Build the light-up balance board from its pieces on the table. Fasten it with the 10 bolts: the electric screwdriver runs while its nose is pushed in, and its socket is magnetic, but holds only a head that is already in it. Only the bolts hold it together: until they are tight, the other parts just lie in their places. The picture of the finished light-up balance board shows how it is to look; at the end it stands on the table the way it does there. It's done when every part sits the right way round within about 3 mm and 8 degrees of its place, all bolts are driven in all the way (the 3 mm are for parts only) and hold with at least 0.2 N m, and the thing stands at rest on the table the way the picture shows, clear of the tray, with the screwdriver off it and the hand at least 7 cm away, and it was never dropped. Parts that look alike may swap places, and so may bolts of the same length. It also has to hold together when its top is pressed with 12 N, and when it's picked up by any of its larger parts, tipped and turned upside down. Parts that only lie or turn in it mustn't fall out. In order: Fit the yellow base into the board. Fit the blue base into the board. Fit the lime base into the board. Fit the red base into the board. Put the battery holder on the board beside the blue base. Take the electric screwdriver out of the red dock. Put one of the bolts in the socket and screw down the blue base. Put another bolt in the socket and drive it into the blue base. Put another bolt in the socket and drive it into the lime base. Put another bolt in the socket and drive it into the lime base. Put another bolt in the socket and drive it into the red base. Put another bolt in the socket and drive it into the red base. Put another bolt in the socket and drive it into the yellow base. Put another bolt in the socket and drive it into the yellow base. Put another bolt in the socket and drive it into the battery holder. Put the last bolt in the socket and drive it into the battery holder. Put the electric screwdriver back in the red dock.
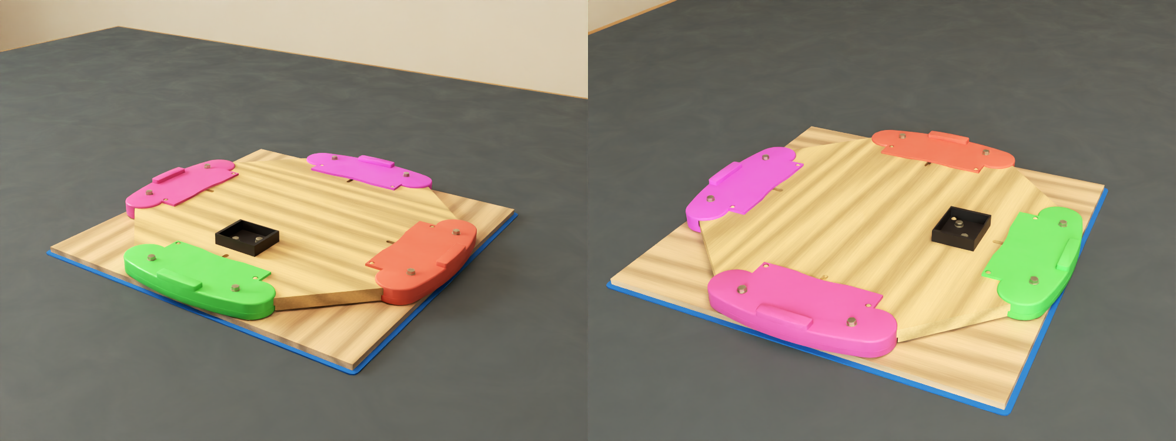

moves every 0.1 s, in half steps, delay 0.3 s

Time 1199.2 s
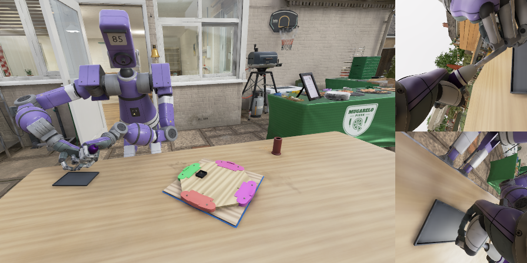C521 R366603415539571442554534577000t518539606i520552607m507544566r490542559e288545475 L394588396513555418568555548000t535436602i520463568m505464568r491467562e457596496

R499500497524478492500 L491490496478522509500
L494494498488512504500
R500500500497504501500 L500498500503498499500
R499500502485516507500 L505504504517486496500
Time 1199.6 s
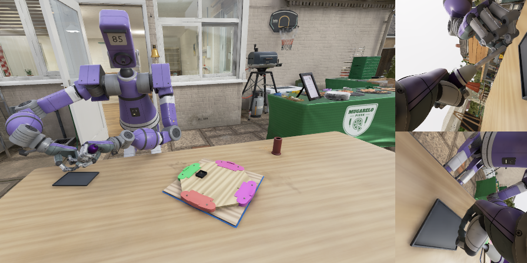C521 R366603416554577467538512591000t518539606i520552607m507544566r490542559e295551467 L391585393493536407571567521000t535436602i520463568m505464568r491467562e459597499

R500500504477522511500 L511506506526478493500
R500500504473524509500 L512508509529476492500
R501500503476522508500 L510506508526478493500
R502500501483516506500 L505504508519484494500
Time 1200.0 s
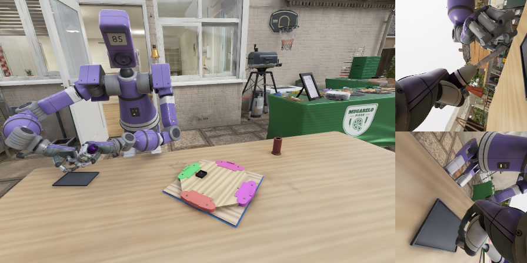C521 R366603416551577462542516589000t518539606i520552607m507544566r490542559e292549470 L392585393497539408571566526000t535436602i520463568m505464568r491467562e460596498

R502498501489510502500 L502502505512492496500
R502498501496504500500
R498500499
R496504500 L499498502502500501500
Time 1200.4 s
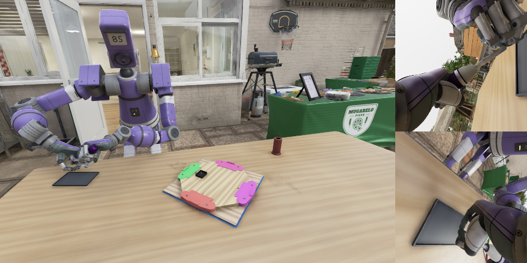C521 R366603415541573445552531580000t518538606i520552607m507544566r490542559e289546474 L394587395510552415569558544000t535436602i520463568m505464568r491467562e458596496

R490508503
R488510504 Lm501490491
R486512503
R485512505t500503498
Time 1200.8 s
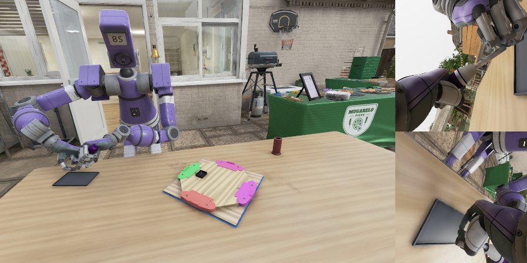C521 R366603415540572443553533578000t518538606i520552607m507544566r490542559e288545476 L394587395512554417569556546000t535436602i520463568m505464568r491467562e457596496

R487512506t500503499i500499500
R500500500
Lm500490492
Ri500498499
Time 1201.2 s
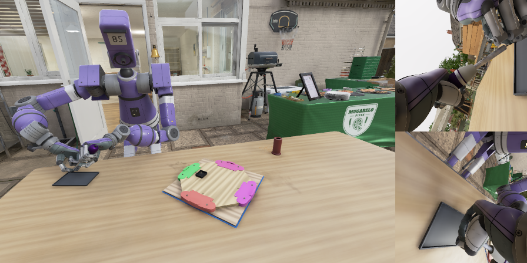C521 R363605416540572443553533578000t518539606i520550606m507544566r490542559e287545477 L394587395512554416569556546000t535436602i520463568m506464567r491467562e458595496

Lr499489492
hold
hold
Lm499490491
hold
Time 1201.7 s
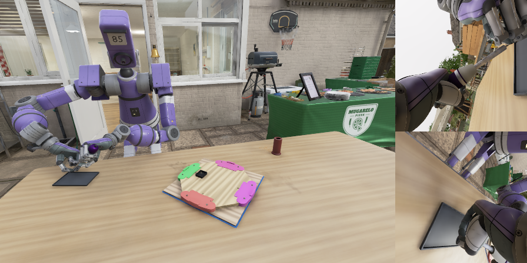C521 R363605416540572443553533578000t517540606i519551607m507544566r490542559e287545477 L394587395512554416569556546000t535436602i520463568m505464568r491467562e458595496

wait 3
R497502503
R492504504
R492508504 Li500493490m500490492
R492508504
hold
hold
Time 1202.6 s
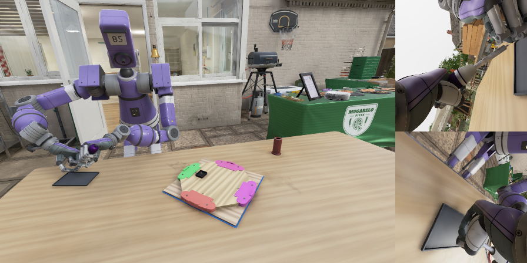C521 R362606417540572443553533578000t517540606i519551607m507544566r490542559e287544477 L394587395512554416569556546000t535436602i520463568m505464568r491467562e458595496

Li501493490
hold
R500500500 Lm501490491
hold
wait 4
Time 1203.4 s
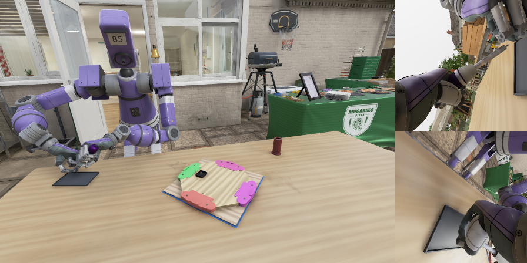C521 R361607417540572443553533578000t517540606i519551607m507544566r490542559e286544478 L394587395512554416569556546000t535436602i520463568m506464568r491467562e458595496

hold
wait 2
Lm500490491
hold
hold
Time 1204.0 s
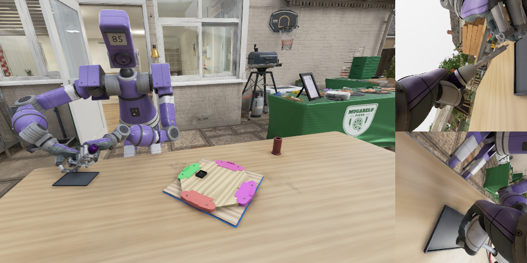C521 R361607417540572443553533578000t517540606i519551607m507544566r490542559e286544478 L394587395512554416569556546000t535436602i520463568m506464568r491467562e458595496

Lm499490492
hold
hold
hold
hold
Lm500490491
hold
hold
hold
hold
Li501493490
hold
Lm501490491
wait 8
Lm500490491
hold
L503496499
L507492498m499490492
L520484497
L536474494501500498500
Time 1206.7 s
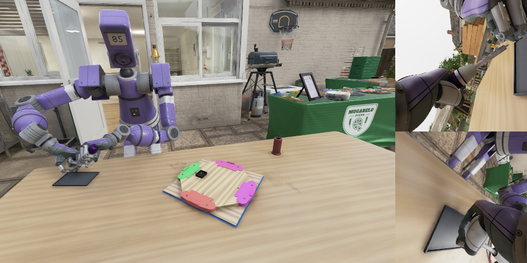C521 R361607417540572443553533578000t517540606i519551607m507544566r490542559e286544478 L394587395512554416569556546000t535436602i520463568m506464568r491467562e458595496

L558472494503498493500
L576474497505498487500
L592478498504500482500
L601478497505500481500m500490491
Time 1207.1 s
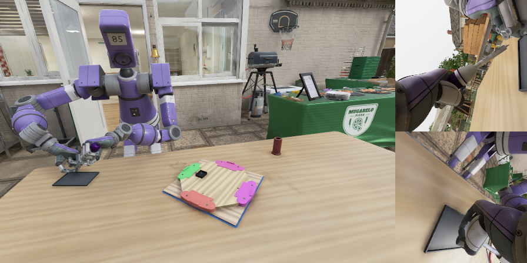C521 R361607417540572443553533578000t517540606i519551607m507544566r490542559e286544478 L399583395513553416570555546000t535436602i520463568m505464568r491467562e464593493

L605478499506500479500
L608478498507498477500e599442499
L608480498507498477500
L608482498507498477500
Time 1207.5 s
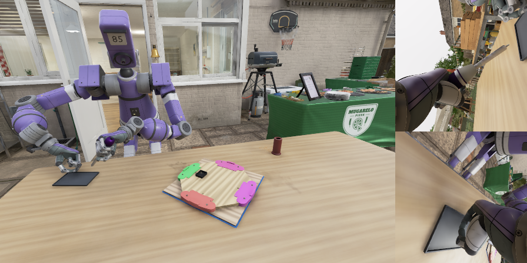C521 R361607417540572443553533578000t517540606i519551607m507544566r490542559e286544478 L419579394520553418576545547000t535436602i520463568m505464568r491467562e483586492

L605482499506498479500r499490491
L606480497504498478500m501490491
L605482499500498477500
L604484501494498476500
